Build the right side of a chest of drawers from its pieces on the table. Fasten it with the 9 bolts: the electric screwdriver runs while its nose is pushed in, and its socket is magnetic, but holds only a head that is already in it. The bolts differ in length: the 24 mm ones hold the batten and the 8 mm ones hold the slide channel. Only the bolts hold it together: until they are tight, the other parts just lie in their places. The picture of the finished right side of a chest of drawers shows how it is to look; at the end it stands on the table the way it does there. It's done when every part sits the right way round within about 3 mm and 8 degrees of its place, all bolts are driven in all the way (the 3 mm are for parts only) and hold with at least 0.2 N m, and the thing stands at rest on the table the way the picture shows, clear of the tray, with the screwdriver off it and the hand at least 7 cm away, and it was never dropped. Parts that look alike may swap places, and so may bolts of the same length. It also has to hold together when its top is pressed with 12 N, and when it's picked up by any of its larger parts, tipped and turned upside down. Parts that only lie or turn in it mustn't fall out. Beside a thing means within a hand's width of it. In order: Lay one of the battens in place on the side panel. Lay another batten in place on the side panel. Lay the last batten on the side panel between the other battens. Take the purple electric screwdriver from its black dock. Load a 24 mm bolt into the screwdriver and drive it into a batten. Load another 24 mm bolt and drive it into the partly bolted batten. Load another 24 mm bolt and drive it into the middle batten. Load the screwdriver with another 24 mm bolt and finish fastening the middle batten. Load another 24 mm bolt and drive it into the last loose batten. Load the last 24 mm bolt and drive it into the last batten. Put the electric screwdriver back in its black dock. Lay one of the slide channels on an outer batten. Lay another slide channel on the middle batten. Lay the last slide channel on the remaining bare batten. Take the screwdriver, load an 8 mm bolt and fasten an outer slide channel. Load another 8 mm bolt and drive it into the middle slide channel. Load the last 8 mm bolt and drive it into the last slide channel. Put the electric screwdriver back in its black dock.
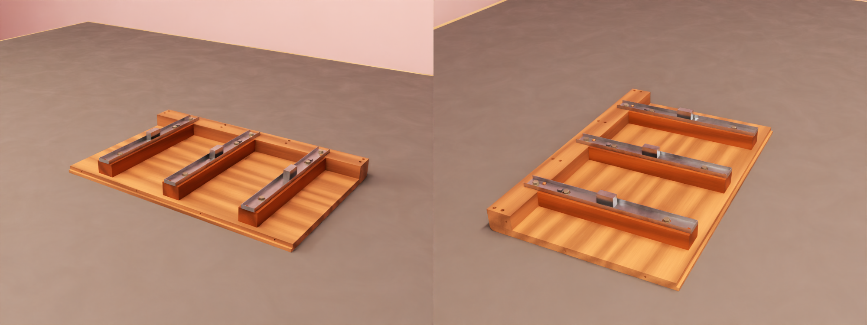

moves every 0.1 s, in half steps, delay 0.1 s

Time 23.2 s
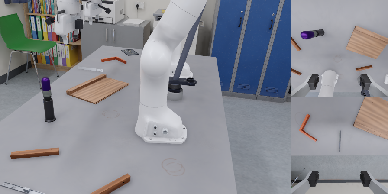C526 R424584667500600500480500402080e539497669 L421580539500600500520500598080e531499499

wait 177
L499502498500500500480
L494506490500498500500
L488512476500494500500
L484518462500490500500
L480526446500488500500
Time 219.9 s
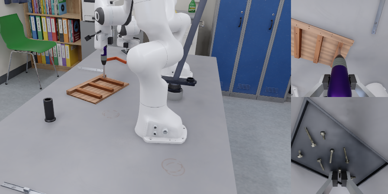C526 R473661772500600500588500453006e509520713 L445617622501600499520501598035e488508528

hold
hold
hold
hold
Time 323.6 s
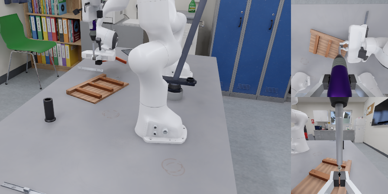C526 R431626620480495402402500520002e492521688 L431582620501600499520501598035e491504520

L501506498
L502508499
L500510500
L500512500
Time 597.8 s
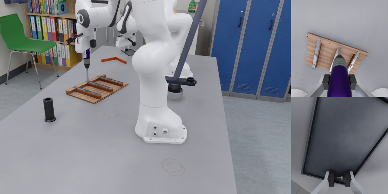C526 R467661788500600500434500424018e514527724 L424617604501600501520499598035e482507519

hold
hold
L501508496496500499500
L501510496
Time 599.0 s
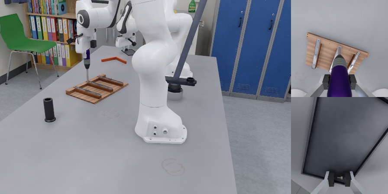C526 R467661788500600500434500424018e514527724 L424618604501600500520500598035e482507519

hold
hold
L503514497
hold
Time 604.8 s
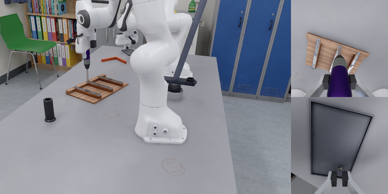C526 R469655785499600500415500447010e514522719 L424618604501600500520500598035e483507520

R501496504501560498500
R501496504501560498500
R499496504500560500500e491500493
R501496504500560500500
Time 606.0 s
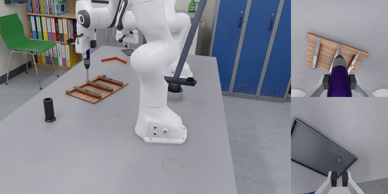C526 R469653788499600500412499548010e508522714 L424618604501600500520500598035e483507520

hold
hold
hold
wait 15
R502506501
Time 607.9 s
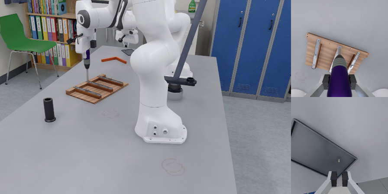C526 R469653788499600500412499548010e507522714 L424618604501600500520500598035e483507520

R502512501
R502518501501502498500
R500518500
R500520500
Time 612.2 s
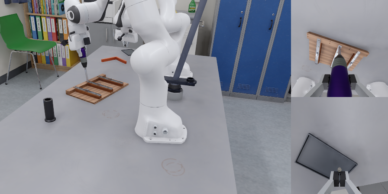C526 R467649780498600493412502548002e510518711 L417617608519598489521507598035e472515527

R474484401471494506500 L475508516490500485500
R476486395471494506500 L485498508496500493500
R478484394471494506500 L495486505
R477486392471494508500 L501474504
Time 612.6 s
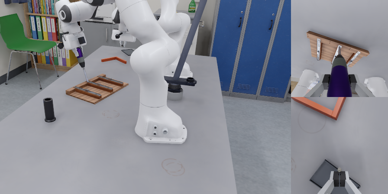C526 R462645760495597474410506543002e514513705 L413619611531593482522511597035e465524532

R475488389471494508500 L505466505501500502500
R477488392471494508500 L509456507503500505500
R480484396471496508500 L516444511504500507500
R482484397471496508500 L529432516507500512500
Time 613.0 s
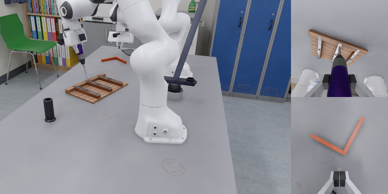C526 R457642735490588453408509537002e516509700 L414611612527595484522510597035e469519530

R480482396471494508500 L538422521508500515500
R478482396471494508500 L544412529511500520500
R478482394470496510500 L546412530511500520500
R477480392472496511500 L545420525511500520500
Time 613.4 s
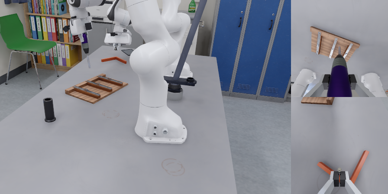C526 R453639716488578438406510532002e517508697 L421597616517598490521506598035e477512526

R475478391472496511500 L538432519510500517500
R474476393473496509500 L532448513509500513500
R478478396470496510500 L523462508506500510500
R477482398470496510500e489504501 L513478506
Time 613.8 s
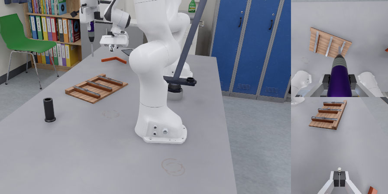C526 R447634690484561423404509527002e516506693 L430582621503600498520501598035e489504521

R475486397472496511500 L508490502501500502500
R473484397472498511500
R474482395472498511500
R476482395472498511500
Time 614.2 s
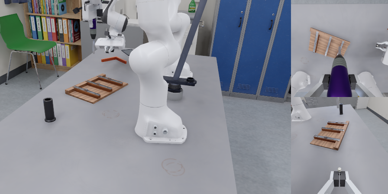C526 R442631671483546413403507523002e513508693 L431580621501600499520500598035e490504520

R476482393471498513500
R478482396472500511500
R479482398474500509500
R482486403476500510500
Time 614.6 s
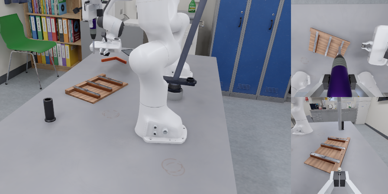C526 R437627649481526405402503520002e508510692 L431580621501600499520501598035e490504520

R482490410481500507500
R485494423486500504500
R485496435493500504500
R489502451
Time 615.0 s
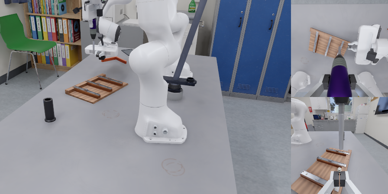C526 R434625630481513403402501519002e502514691 L431580621501600499520501598035e490504520

R491504464498502499500
R494504476
R496502484
R498502493
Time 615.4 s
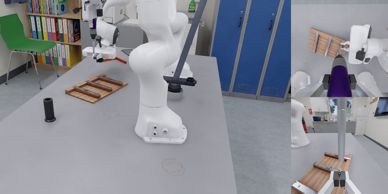C526 R432625622480510403402501520002e498516689 L431580621501600499520501598035e490504520

R499502498
hold
hold
hold
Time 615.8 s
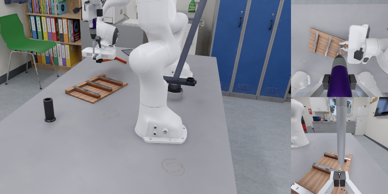C526 R431626621480511403402501520002e498516689 L431580621501600499520501598035e490504520

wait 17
L500500500
L503504497
L504508495
L501510496
L501512498
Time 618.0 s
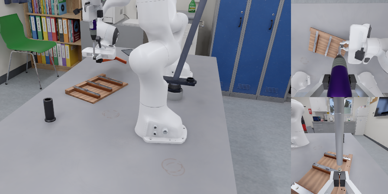C526 R431626621480511403402501520002e498516689 L432581621501600499520501598035e491504520

L501512498
L500508500
L501502504
L503502505
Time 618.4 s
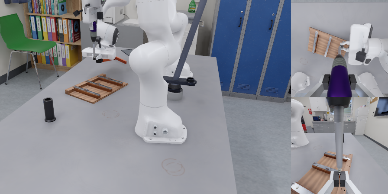C526 R431626621480511403402501520002e498516689 L432583621502600499520501598035e490504520

L505502505
R500496500504500501500
R499496502511500499500 L500500500
R498496501515500498500 L499502496500500500500
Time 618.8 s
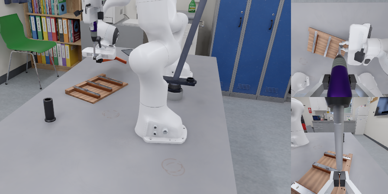C526 R431626621480514403402500520002e499515688 L432583622501600499520501598035e490504520

R499498504516500496500 L501508496
R499498504511500497500 L501514498
R499498502506500500500 L502516501
R500496500495500503500 L502514501
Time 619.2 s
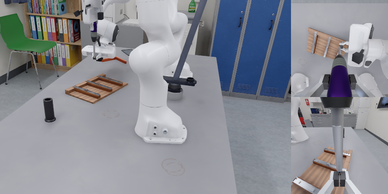C526 R431626622481523405402500520002e501513685 L432584621501600500520500598035e490504520

R499496498480500505500
R497496497472500504500 L502508501
R499496498469500506500
R499494498476500504500 L504502501
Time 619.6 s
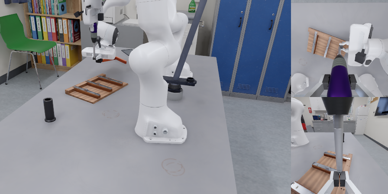C526 R431626621480509402402500520002e498516688 L432585622500600499520501598035e490504521

L502498501
R498496499498500499500 L502496501
hold
L502502501
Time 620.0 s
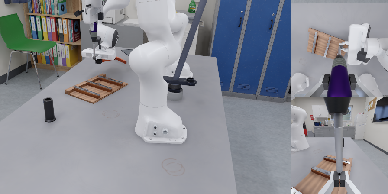C526 R431625621480502402402500520001e495520692 L432584622500600499520501598035e490504520

hold
hold
hold
hold
hold
R500498500
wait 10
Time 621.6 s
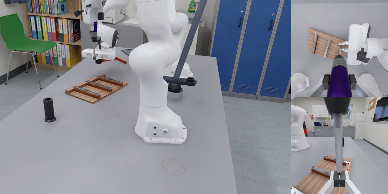C526 R431625621480502402402500520001e496519692 L432584622500600499520501598035e490504521

hold
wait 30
R500500500500500500515
hold
hold
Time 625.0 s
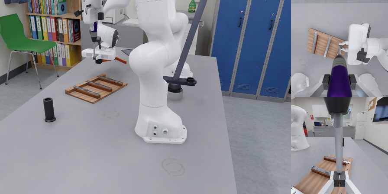C526 R431625621480502402402500520008e495519692 L433584622501600499520501598035e490504521

R501498498
R501498502 L496500499
R504496509
R507496521
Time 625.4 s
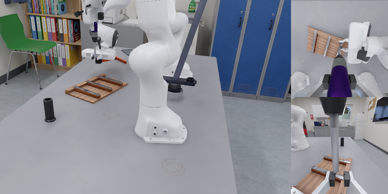C526 R431625621480502402402500520016e495519692 L433584622502600499520500598035e490504521

R509496534
R510494551 L497504495
R513492564502500501500 L496502491
R515488573504500499500 L489506480
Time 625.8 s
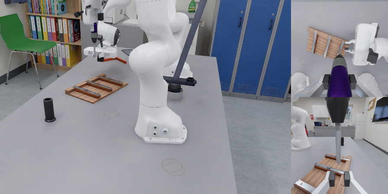C526 R433624632480503402402500520016e499517694 L432585621501600499520501598035e490504520

R518482574 L480514469
R518476576504498499500 L475522457
R515472577504498499500 L468526445
R512470576504500499500 L464528438
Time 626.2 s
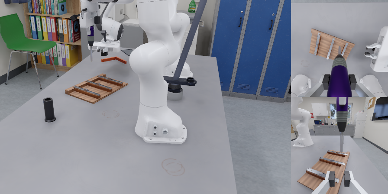C526 R437620646480506402402500520016e505513695 L428589614501600499520501598035e491503518

R510472574504500499500 L462530435
R508472567504498499500 L465532434
R509478557504498499500 L464534429
R509484542 L463536431
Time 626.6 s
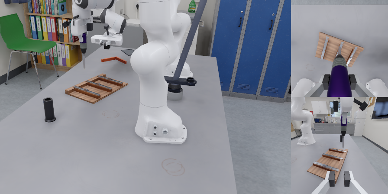C526 R439614661480509402402500520016e512509695 L420596600501600499520500598035e491502515

R508488531502500501500 L459538438
R505494520 L463536448
L473536457
R500500500 L482532470
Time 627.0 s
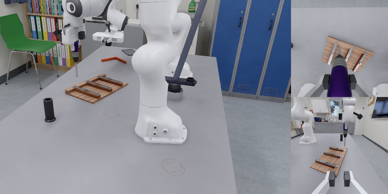C526 R440612666480511403402500520016e515508695 L412604588501600499520500598035e489502512

L487528482
L494520490
L497512495
L500506500
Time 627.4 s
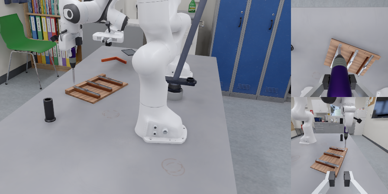C526 R440612666480510403402500520016e515508695 L410610584501600499520500598035e487503513

hold
hold
hold
hold
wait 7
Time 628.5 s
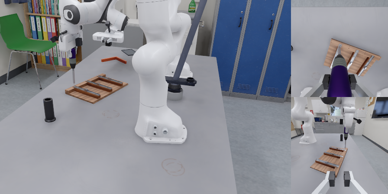C526 R440612666480510403402500520016e515508695 L410611584501600499520501598035e486503513

hold
hold
hold
hold
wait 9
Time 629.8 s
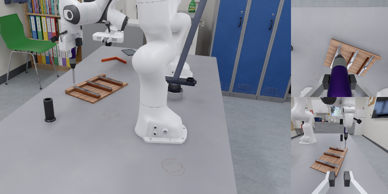C526 R440612666480510403402500520016e515508695 L410611584501600499520501598035e486503513

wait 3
L501498502
L503498505
L503500505
L501506502
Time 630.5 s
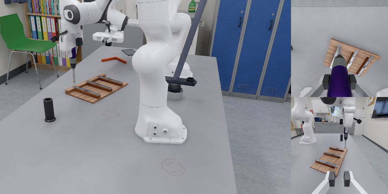C526 R440612666480510403402500520016e515508695 L410611585501600499520501598035e486503513

L501508498
L501508498
L499508498
L501508498
